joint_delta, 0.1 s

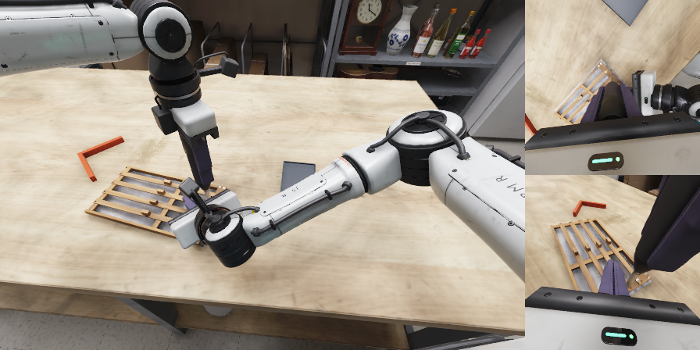R joints 78 9 -112 105 10 -66 -81, 505 107 40, 74 39 -54, 47 -88 0, 1. L joints 105 18 -102 84 105 -84 2, 490 57 151, 0 0 -100, -88 -47 -1, 36. Torso joints 293. Base. Camera 147 -13 500, 66 -11 -74, -16 -99 0

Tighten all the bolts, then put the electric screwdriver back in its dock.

R499500499498504503499505 L497500498499499502498491 B500500500
